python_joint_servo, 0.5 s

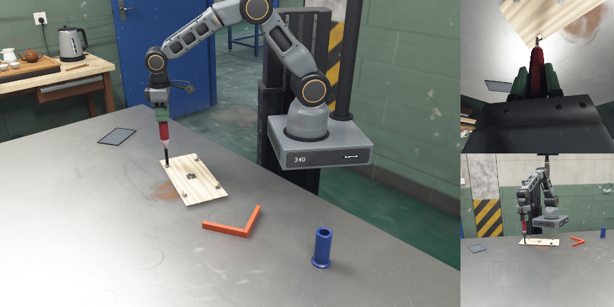R joints 91 29 93 -1 58 3, 49 -488 964, -1 0 -100, 100 -6 -1, 28. Torso joints 480. Base. Camera 1313 -375 1477, -88 8 -47, 9 100 -2
arm.servo_j([1.589, 0.508, 1.623, -0.011, 1.008, 0.046])
arm.gripper.move(0.028)
torso.move(0.480)
base.move(0.000, 0.000, 0.000)

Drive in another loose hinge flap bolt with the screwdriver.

arm.servo_j([1.590, 0.508, 1.625, -0.007, 1.010, 0.044])
arm.gripper.move(0.000)
